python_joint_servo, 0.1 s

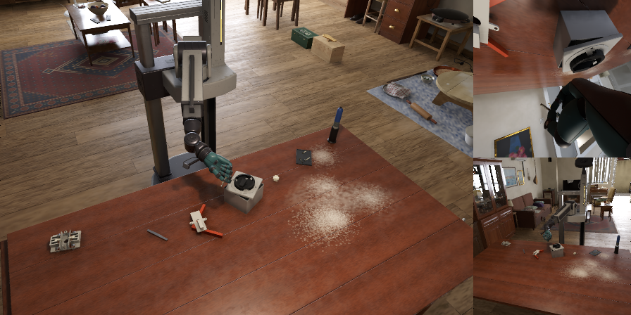R joints 24 72 48 90 -42 126, 728 -167 970, 97 -15 21, 25 71 -66, 0, tips 18 41 103, 20 54 103, 7 33 75, -8 29 68, -17 31 60. Torso joints 678. Base. Camera 1560 -610 1919, -65 38 -66, 48 88 3
arm.servo_j([0.424, 1.254, 0.048, 1.575, -0.726, 2.198])
arm.gripper.move(0.000)
arm.move_thumb(0.018, 0.041, 0.103)
arm.move_index(0.020, 0.054, 0.103)
arm.move_middle(0.007, 0.033, 0.075)
arm.move_ring(-0.008, 0.029, 0.068)
arm.move_little(-0.017, 0.031, 0.060)
torso.move(0.678)
base.move(0.000, 0.000, 0.000)

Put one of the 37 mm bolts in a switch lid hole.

arm.servo_j([0.428, 1.242, 0.049, 1.591, -0.714, 2.217])
arm.move_thumb(0.019, 0.044, 0.101)
arm.move_index(0.020, 0.052, 0.102)
arm.move_ring(-0.008, 0.029, 0.066)
arm.move_little(-0.016, 0.031, 0.062)
